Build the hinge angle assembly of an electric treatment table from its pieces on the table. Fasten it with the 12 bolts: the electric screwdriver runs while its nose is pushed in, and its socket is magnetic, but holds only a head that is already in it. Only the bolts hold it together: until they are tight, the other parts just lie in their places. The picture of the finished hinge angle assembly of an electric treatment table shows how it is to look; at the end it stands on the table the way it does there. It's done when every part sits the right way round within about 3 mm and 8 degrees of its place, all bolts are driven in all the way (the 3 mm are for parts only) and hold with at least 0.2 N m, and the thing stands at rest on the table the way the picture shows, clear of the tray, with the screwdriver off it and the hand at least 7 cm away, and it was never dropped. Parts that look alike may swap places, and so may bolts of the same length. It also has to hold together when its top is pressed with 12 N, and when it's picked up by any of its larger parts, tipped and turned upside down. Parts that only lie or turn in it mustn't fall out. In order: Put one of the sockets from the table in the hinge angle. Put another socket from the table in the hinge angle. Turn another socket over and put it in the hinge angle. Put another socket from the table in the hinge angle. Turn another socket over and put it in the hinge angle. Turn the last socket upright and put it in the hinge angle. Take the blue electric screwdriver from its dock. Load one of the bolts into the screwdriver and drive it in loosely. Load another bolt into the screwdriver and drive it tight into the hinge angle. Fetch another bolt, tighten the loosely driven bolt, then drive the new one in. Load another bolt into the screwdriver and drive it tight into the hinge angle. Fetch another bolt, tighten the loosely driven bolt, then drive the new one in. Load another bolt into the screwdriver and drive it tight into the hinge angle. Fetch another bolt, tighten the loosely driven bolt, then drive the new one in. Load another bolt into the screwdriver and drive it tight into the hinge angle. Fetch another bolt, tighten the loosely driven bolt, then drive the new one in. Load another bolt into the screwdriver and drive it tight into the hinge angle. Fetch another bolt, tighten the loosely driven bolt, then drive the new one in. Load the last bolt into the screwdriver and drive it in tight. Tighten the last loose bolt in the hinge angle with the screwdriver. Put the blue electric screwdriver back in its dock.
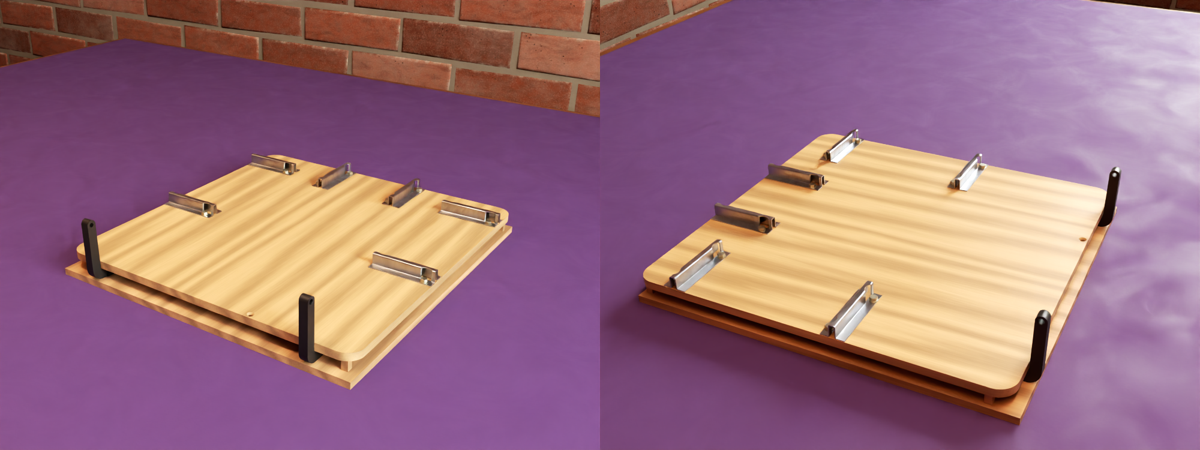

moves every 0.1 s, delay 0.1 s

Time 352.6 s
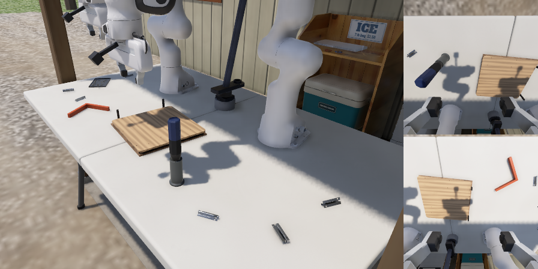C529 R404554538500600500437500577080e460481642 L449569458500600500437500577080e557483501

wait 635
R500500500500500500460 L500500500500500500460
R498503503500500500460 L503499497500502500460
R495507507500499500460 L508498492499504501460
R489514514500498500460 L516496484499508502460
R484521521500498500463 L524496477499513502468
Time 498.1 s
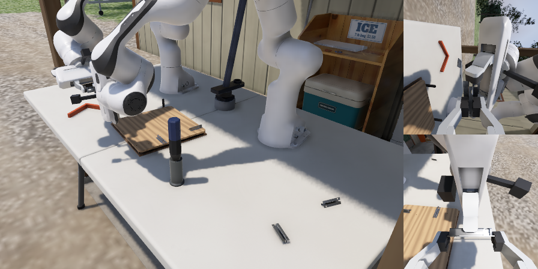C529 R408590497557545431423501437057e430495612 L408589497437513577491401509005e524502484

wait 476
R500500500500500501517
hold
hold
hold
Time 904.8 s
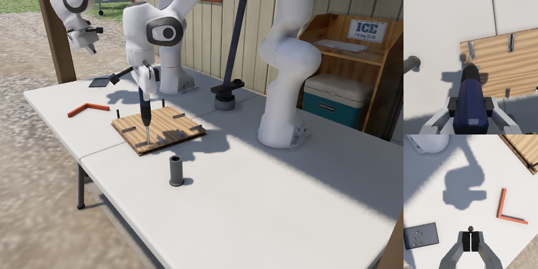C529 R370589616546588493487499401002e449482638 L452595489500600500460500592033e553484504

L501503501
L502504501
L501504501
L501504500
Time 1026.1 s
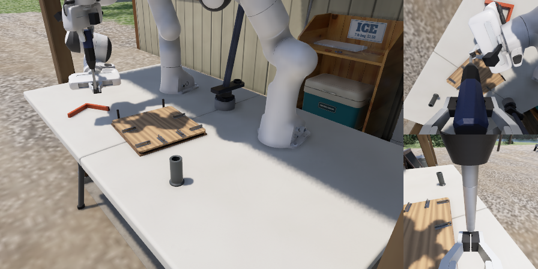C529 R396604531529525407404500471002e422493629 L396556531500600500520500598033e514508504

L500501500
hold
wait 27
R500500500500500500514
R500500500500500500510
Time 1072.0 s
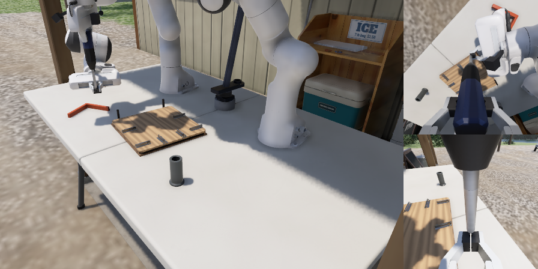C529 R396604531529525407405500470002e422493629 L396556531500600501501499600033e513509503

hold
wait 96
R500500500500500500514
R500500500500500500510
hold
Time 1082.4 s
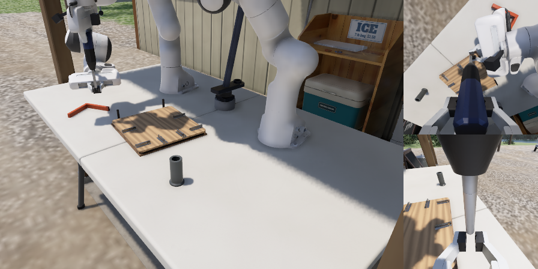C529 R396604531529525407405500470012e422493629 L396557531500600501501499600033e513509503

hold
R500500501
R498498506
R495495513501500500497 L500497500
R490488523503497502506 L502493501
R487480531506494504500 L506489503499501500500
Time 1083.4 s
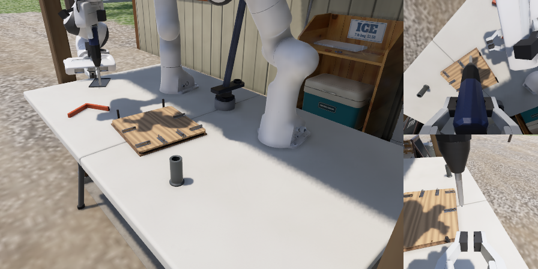C529 R389593547536537414409495460008e438485634 L403554534500600496502504600033e519502504

R481472539508486513500 L552509502495498500500
R481477539507486513500 L551510497496496499500
R481482540506486513500 L550511491497495499500
R481487540506486512500 L550511489498495500500
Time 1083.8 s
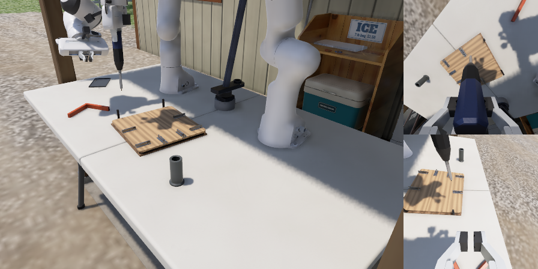C529 R381581564543553427420485443008e449482637 L424558536499599488500512599033e539489507

R481491540506486512500 L550512486499494500500
R482494541507486512500 L550513486500494500500
R481497541507486513500 L548513485500494500500
R481502541506485513500 L547513485501494500500
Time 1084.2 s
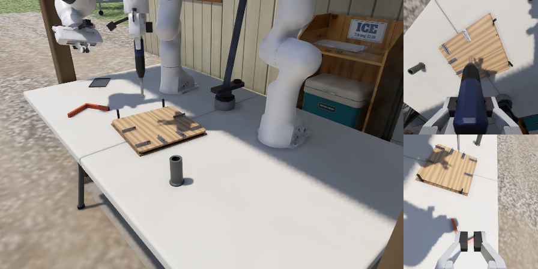C529 R374577580545567441436478427008e451482639 L445564530500599488492512599033e560482514

R481508542506485512500 L547515485502493500500
R482513543506485511500 L547517486503493500500
R483519542506485512500 L546519487503493500500e541506517
R483525542505485512500 L546520489504494500500
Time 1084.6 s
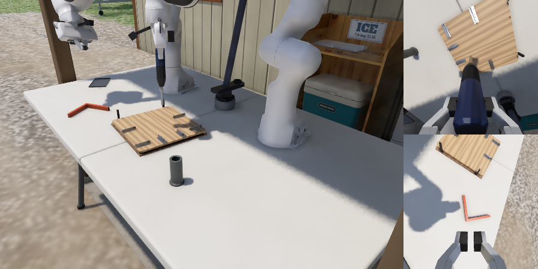C529 R367579598543579456457475413008e449482641 L465571524499600491482509598033e579482522

R484530542505485511500 L545521490504494500500
R485534541505485510500 L542522492505494500500
R486538538504485510500 L532522494504495499500
R486540537504486510500 L522522495502496499500
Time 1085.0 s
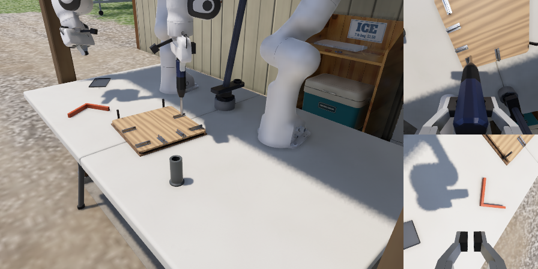C529 R360591615538587470481476405008e443483643 L483581519499600498473501596033e595486526

R487542535504487510500 L512518498
R487543534503488509500 L505513499
R487544534503487509500
R487543536503486509500e472512515 L500501500
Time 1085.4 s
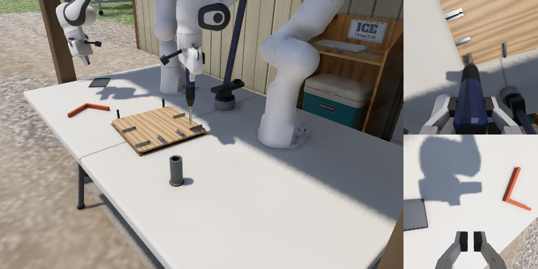C529 R355608630531593481503479402008e433486646 L490589518500600500470500595033e598486526

R488540537503486510500
R488538539503485510500
R487534540503484510500
R487530542502484509500
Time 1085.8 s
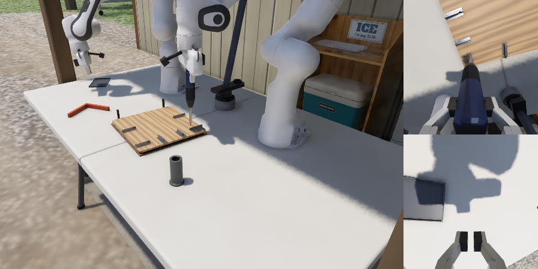C529 R350624645522597490525484405008e422491653 L490590518500600500470500595033e597486526

R488522542502483509500e486513527
R489516543502482509500e494513541
R488510542501483509500e502513551
R489507540501483508500e507515554
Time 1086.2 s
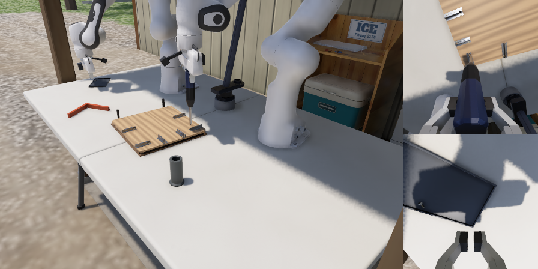C529 R345634663512599497549492414008e416496664 L490590518500600500470500595033e597486526

R490504536500486507500e511515550
R492504529500489506500e511516544
R494507518500493504500
R497510508499496502500e501512519
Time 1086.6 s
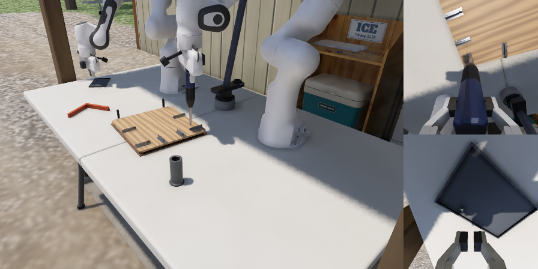C529 R341636677503600500567498426008e420502684 L490590518500600500470500595033e597486526

R499507502
hold
hold
hold
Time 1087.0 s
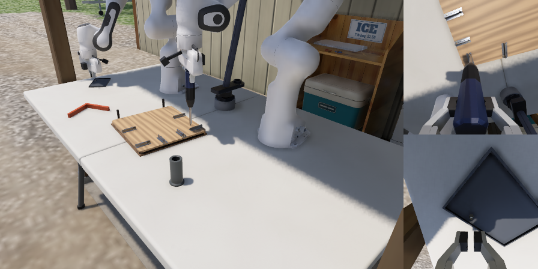C529 R341639680501600499570499428008e420505689 L490590518500600500470500595033e597486526

hold
R500500500
hold
hold
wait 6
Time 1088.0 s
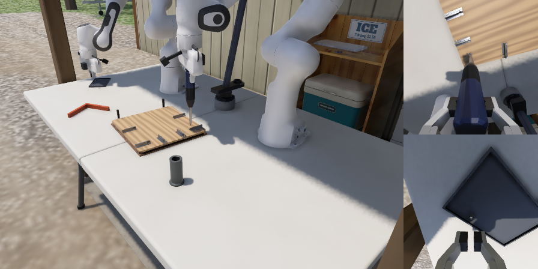C529 R341639680501600499570499428008e420505689 L490590518500600500470500595033e597486526

hold
hold
R500500500
hold
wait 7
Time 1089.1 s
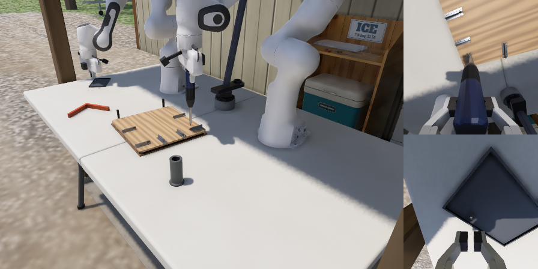C529 R341639680501600499570499428008e420505689 L490590518500600500470500595033e597486526

hold
hold
hold
hold
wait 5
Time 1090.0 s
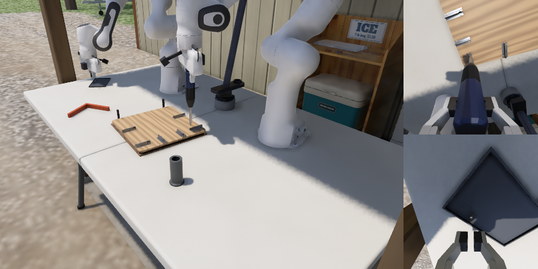C529 R341639680501600499570499428008e420505689 L490590518500600500470500595033e597486526

R500503499500500500492 L499501500
R499508499e497507506 L499506500
R499512499500499500500 L500508500501500500500
R500511500e497510509 L500508500
R500507500 L500506500
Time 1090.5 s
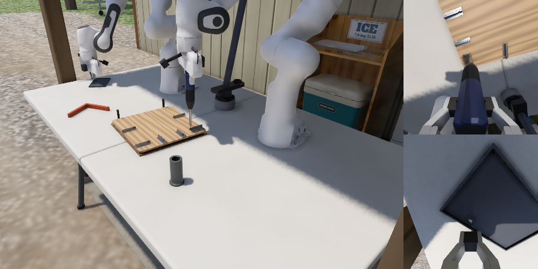C529 R340642679501600499570499429000e418508691 L489592518500600501470499595033e595485525

R502505502 L501504500
R503503503 L500502500
R506502505 L500502500
R507501507e506499505 L500503500
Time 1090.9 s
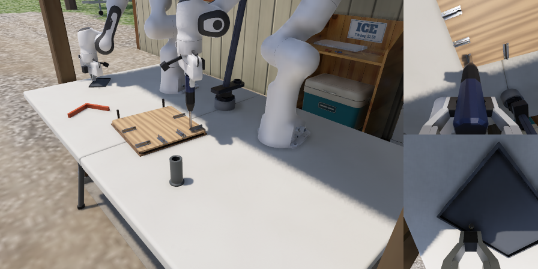C529 R341644680501600499570499429000e418509692 L489594518500600501470499595033e594485525

R507500508 L500504500
R507500508e508501508
R507500506
R505500505e507501507
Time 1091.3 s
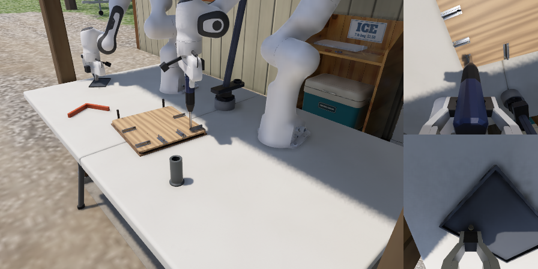C529 R344644683501600499570499429000e421509694 L489594518500600501470499595033e593485525

R502500502
R501501501500500500514
R500500500500500500509
R500500500500500500500
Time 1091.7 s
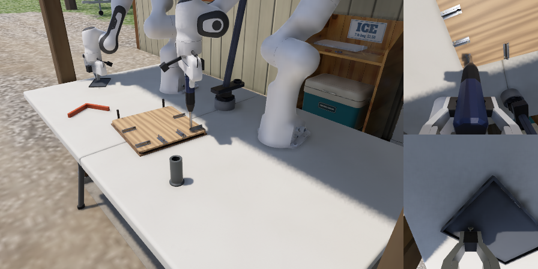C529 R345644684501600500570499429000e423509696 L489594518501600501470499595033e593485524

hold
hold
hold
hold
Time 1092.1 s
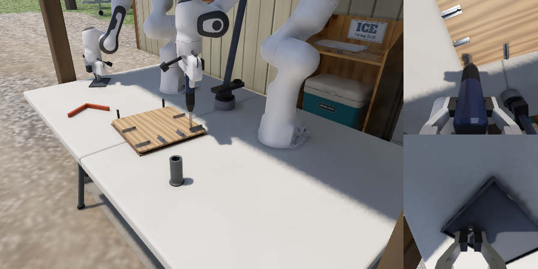C529 R345644684501600500570499429008e423509696 L489594518501600501470499595033e593485525

R498501499
R498502498
hold
R500501500
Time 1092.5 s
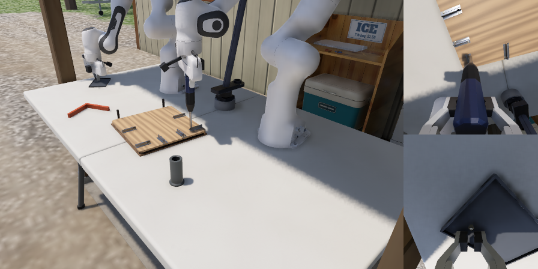C529 R345644684501600499570499429008e422510696 L489594518501600501470499595033e593485525

R500502500
hold
hold
hold
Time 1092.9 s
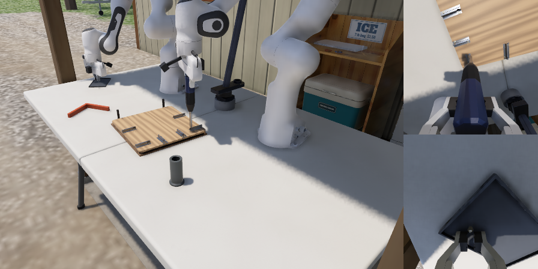C529 R345645684501600499570499429008e422510696 L489594518501600501470499595033e593485525

hold
hold
hold
hold
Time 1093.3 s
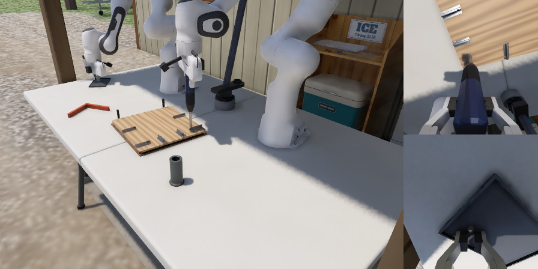C529 R345645684501600499570499429008e422510696 L489594518500600501470499595033e593485525

hold
hold
hold
hold
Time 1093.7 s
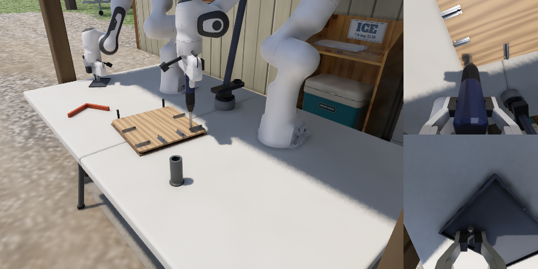C529 R345645684501600500570499429008e422510696 L489594518501600501470499595033e593485525

hold
hold
hold
hold
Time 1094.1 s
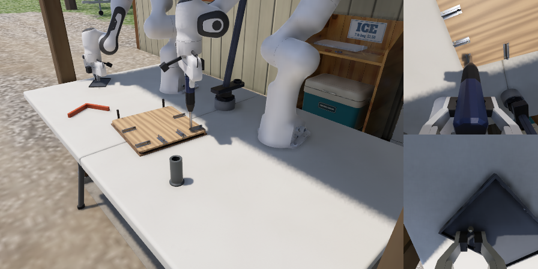C529 R345645684501600500570499429008e422510696 L489594518500600501470499595033e593485525

hold
hold
hold
hold
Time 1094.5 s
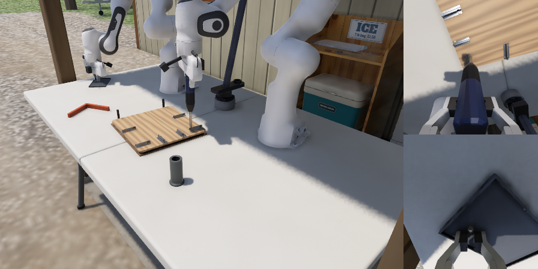C529 R345645684501600500570499429008e422510696 L489594518500600501470499595033e593485525

L501499500
R500499500 L501496499
hold
hold
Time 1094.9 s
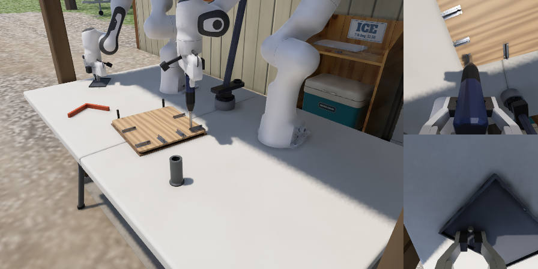C529 R345645684501600499570499429008e422510696 L490594518500600501470499595033e594485525

L499499500
L499501500
hold
L500503501
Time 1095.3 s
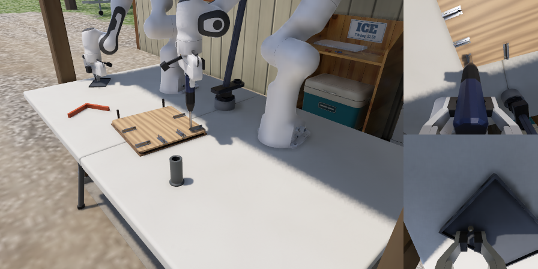C529 R345645684501600500570499429008e422510696 L489594518500600501470499595033e594485525

hold
L500504501
hold
hold
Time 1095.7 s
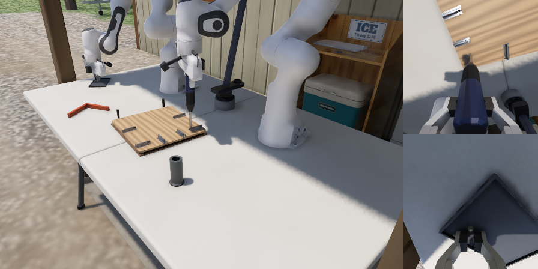C529 R345645684501600500570499429008e422510696 L489594518500600500470500595033e593485525

hold
hold
hold
hold
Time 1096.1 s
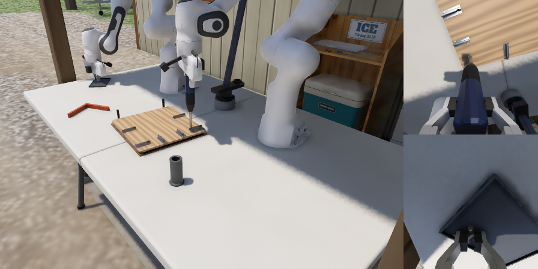C529 R345645684501600500570499429008e422510696 L489594518500600501470499595033e593485525

hold
hold
hold
hold
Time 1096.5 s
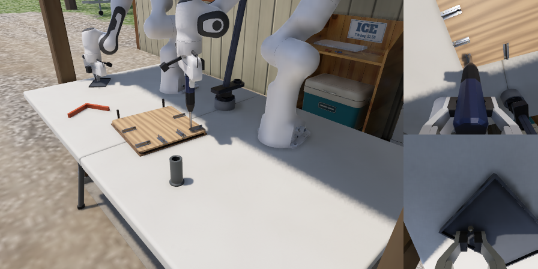C529 R345645684501600500570499429008e422510696 L489594518500600501470499595033e593485524

hold
hold
hold
hold
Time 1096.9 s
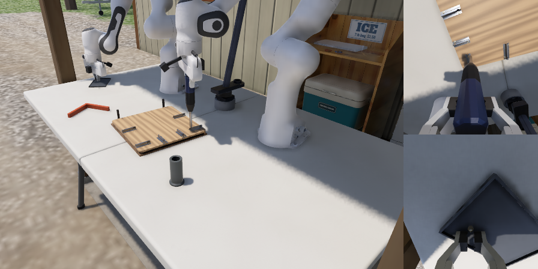C529 R345645684501600500570499429008e422510696 L489594518500600501470499595033e593485525

hold
hold
hold
hold
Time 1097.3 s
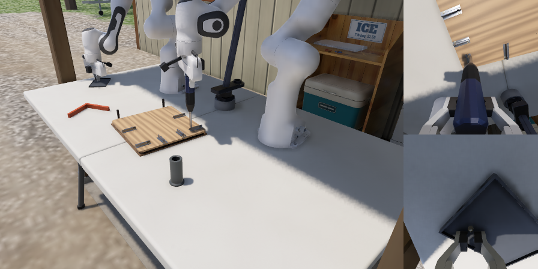C529 R345645684501600500570499429008e422510696 L489594518500600501470499595033e593485525

R500500500500500500492
L501498499
L501493500500499501500
L500490500499496501500
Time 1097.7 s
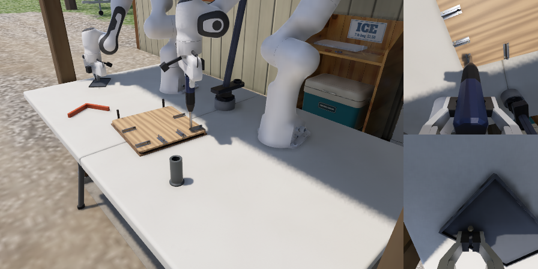C529 R345645684501600499570499429002e422510696 L489594518500600501470499595033e593485525

L500489500499494500500
L500490500500495500500
L500492500500496500500
R500496500
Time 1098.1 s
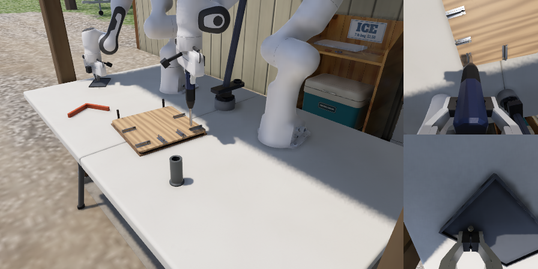C529 R345645684501600499570499429002e422510696 L490590518500600500464499593033e597486526

R500492500
R500487500
R500485500e511492500
R500486500e512495503
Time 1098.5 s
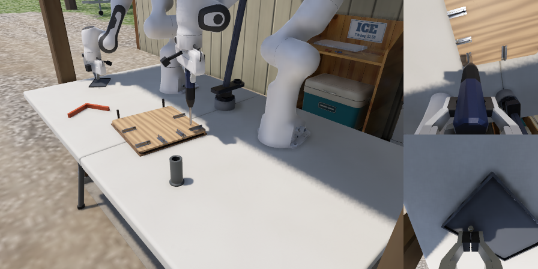C529 R345642684501600500570499429002e423508695 L490589518500600500462500592033e597486526

R500490500
R500495500
Re503501502
hold
